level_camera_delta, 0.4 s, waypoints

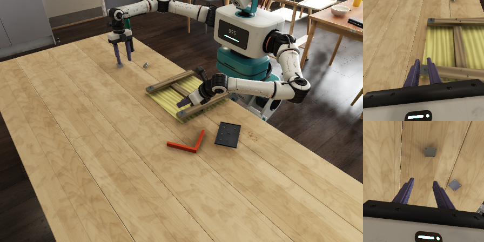R -338 758 1427, 4 100 -9, 76 2 64, 58. L -2 738 982, -55 70 45, 63 0 78, 22. Base. Camera 839, 0 65 76, 100 1 0

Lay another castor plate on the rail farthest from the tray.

R437527582510487505500 L500500500 B500500500
